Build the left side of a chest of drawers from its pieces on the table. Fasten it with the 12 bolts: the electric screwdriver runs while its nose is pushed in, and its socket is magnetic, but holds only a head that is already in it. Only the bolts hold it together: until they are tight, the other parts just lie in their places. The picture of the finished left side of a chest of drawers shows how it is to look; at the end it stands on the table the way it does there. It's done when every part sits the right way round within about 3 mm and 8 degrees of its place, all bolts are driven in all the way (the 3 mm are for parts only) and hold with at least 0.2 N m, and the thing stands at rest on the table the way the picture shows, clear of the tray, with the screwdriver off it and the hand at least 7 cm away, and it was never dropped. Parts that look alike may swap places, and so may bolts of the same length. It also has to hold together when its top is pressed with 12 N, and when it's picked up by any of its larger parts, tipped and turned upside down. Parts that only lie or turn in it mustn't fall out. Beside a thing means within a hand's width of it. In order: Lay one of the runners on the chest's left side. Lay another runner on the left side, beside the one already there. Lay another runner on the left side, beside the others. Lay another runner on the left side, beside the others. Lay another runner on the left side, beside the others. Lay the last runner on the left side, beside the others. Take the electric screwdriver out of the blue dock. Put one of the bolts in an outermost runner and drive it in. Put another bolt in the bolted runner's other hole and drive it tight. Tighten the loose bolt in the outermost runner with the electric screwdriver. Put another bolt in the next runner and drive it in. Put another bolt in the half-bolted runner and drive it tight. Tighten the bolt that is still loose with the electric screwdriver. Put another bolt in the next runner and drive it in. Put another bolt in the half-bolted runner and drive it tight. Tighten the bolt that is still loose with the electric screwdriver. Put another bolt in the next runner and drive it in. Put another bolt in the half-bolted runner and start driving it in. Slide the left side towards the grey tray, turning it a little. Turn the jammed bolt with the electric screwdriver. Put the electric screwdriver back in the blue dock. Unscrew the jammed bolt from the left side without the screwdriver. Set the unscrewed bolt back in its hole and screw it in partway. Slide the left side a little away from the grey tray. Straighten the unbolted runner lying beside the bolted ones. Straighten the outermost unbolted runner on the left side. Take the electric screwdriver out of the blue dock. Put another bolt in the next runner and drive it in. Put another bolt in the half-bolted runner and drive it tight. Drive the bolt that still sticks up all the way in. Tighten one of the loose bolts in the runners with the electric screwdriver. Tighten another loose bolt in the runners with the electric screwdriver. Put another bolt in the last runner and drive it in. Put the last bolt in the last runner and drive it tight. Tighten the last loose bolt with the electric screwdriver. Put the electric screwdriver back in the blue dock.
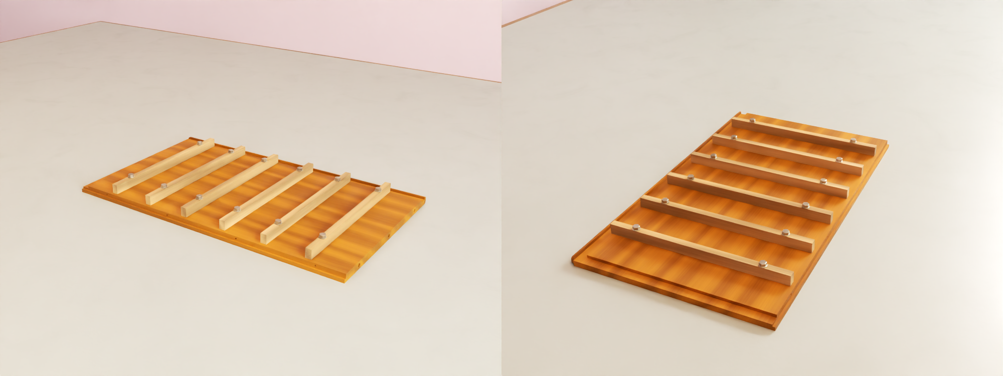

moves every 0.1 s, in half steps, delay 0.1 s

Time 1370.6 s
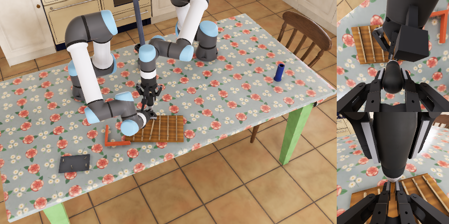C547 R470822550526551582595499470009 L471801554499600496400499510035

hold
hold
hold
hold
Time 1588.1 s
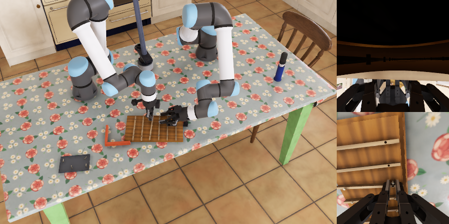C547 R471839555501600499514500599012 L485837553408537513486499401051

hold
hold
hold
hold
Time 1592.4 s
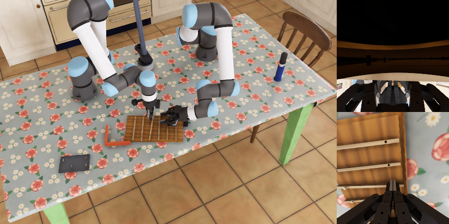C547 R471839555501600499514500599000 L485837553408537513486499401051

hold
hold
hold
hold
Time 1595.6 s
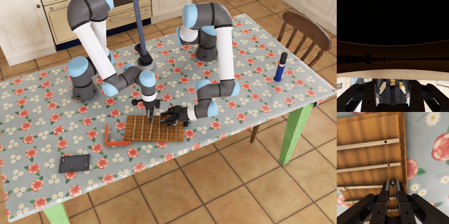C547 R471839555501600500514500599012 L485837553408537513486499401051

hold
hold
hold
hold
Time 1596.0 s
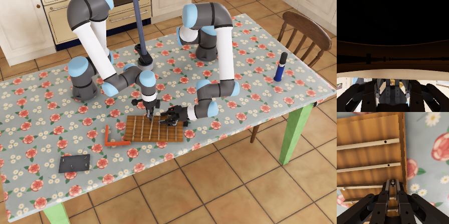C547 R471839555501600500514500599012 L485837553408537513486499401051

hold
hold
hold
hold
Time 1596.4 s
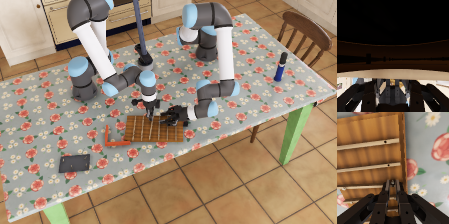C547 R471839555501600500514500599012 L485837553408537513486499401051

hold
hold
hold
hold
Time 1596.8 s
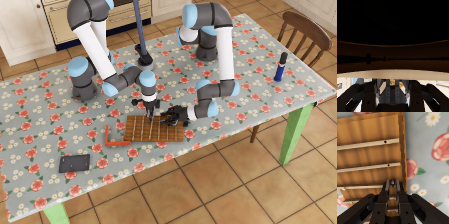C547 R471839555501600500514500599012 L485837553408537513486499401051

hold
hold
hold
hold
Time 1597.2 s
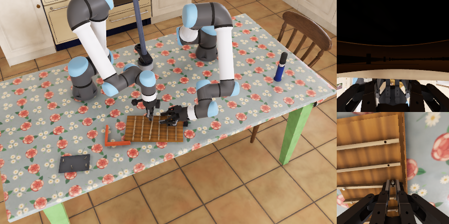C547 R471839555501600500514500599012 L485837553408537513486499401051

hold
hold
hold
R500506500
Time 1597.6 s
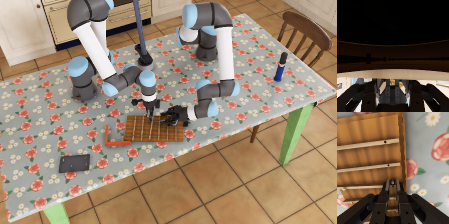C547 R471839555501600500514500599012 L485837553408537513486499401051

hold
hold
hold
hold
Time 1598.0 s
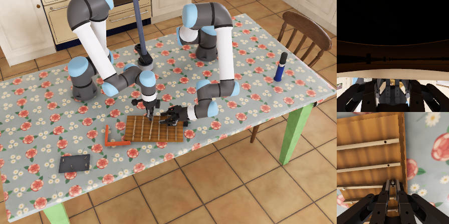C547 R471839555501600500514500599012 L485837553408537513486499401051

hold
hold
hold
hold
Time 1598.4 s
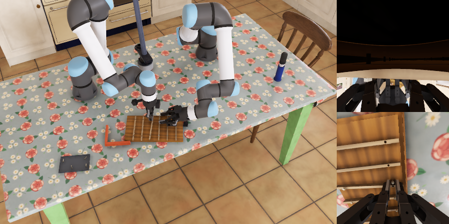C547 R471839555501600500514500599012 L485837553408537513486499401051

hold
hold
hold
hold
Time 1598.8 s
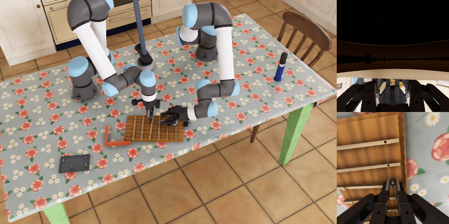C547 R471839555501600500514500599012 L485837553408537513486499401051

hold
hold
hold
hold
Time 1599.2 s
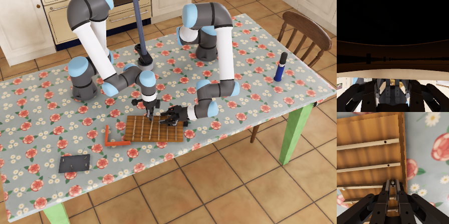C547 R471839555501600500514500599012 L485837553408537513486499401051

hold
hold
hold
R500508500500500500494
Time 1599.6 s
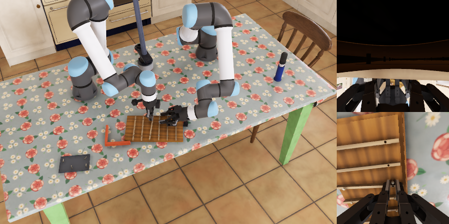C547 R471839555501600500514500599012 L485837553408537513486499401051

R500508500500500500494
R498508499500500500494
hold
hold
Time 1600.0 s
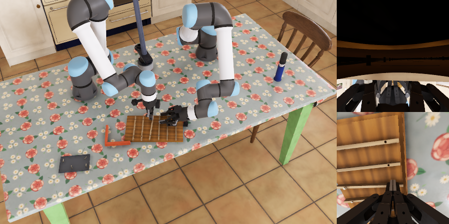C547 R471839555501600500514500599000 L485837553408537513486499401051

hold
hold
hold
hold
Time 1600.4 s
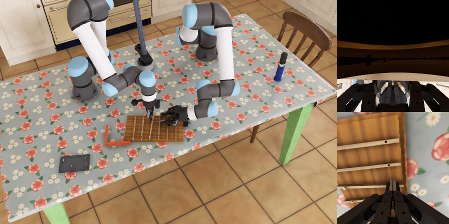C547 R471839555501600500514500599000 L485837553408537513486499401051

hold
hold
hold
hold
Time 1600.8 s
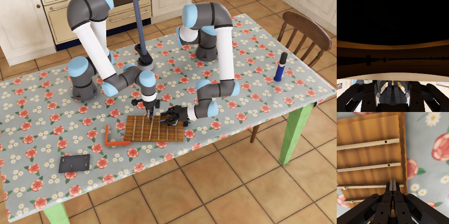C547 R471839555501600500514500599000 L485837553408537513486499401051

hold
hold
hold
hold
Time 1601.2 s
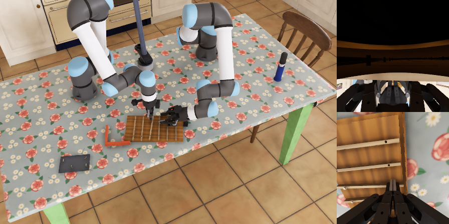C547 R471839555501600500514500599000 L485837553408537513486499401051

hold
hold
hold
hold
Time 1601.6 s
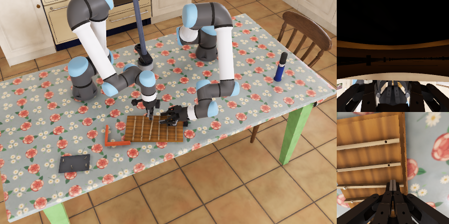C547 R471839555501600500514500599000 L485837553408537513486499401051

hold
hold
hold
hold
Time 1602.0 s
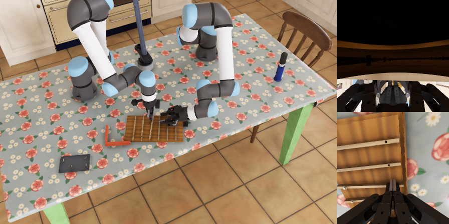C547 R471839555501600500514500599000 L485837553408537513486499401051

hold
hold
hold
hold
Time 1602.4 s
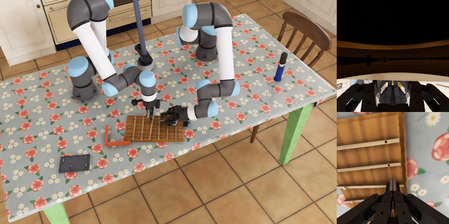C547 R471839555501600500514500599000 L485837553408537513486499401051

hold
hold
hold
hold
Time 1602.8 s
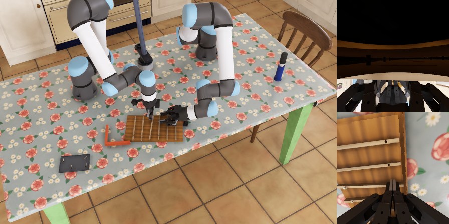C547 R471839555501600500514500599000 L485837553408537513486499401051

hold
hold
hold
hold
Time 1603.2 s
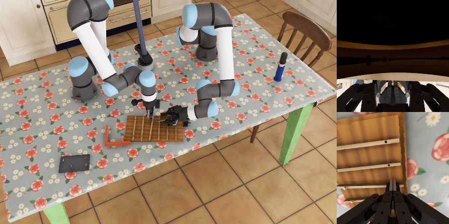C547 R471839555501600500514500599000 L485837553408537513486499401051

hold
hold
hold
hold
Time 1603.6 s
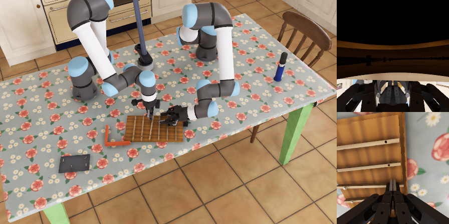C547 R471839555501600500514500599000 L485837553408537513486499401051

hold
hold
hold
hold
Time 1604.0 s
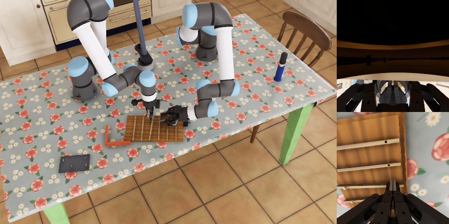C547 R471839555501600500514500599000 L485837553408537513486499401051

hold
hold
hold
hold
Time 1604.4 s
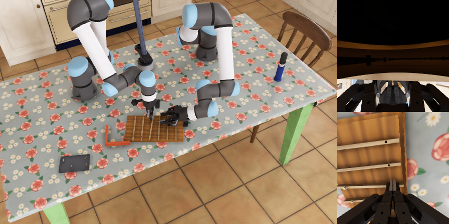C547 R471839555501600500514500599000 L485837553408537513486499401051

hold
hold
hold
hold
